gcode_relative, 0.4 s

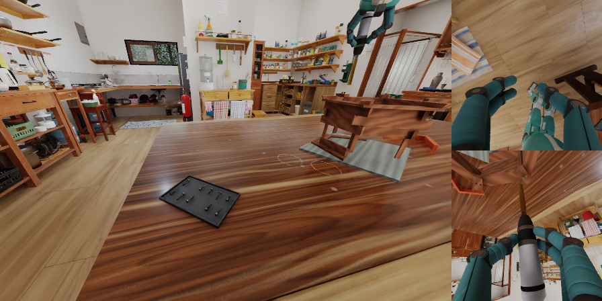R 296 -839 361, 23 -62 -75, 95 32 3, 21, tips 0 -20 145, 12 18 146, -12 19 146. L 419 524 291, 0 0 -100, 55 -83 0, 33, tips 0 26 146, 12 -24 147, -12 -24 146. Base. Head -44 25. Camera 168 -64 232, 65 -63 -42, -70 -72 0

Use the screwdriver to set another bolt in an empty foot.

T1 G91 G1 X1.3 Y8.6 Z14.6 A0.0 B0.0 C3.4 S6.5
T1 M100 (middle) 0.0 0.3 1.1
